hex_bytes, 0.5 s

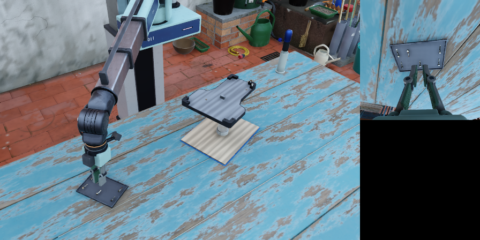R -263 818 665, -7 99 -12, 87 0 -49, 13. Base. Camera 878, 0 65 76, 100 0 0

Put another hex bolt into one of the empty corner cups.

6F18069577FB8017D6DE7800800800
